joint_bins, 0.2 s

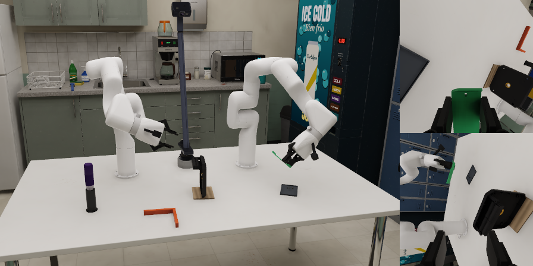R joints 30 -22 -31 145 60 69 -43, 405 -147 287, 1 91 -41, 22 -40 -89, 48. L joints -7 7 -22 124 41 78 -34, 461 388 169, 1 -69 -73, 25 -70 66, 32. Camera 1999 -380 785, -94 21 -28, 22 98 0

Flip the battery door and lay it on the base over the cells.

139 145 115 130 163 147 96 138 132 119 135 138 146 135 118 64
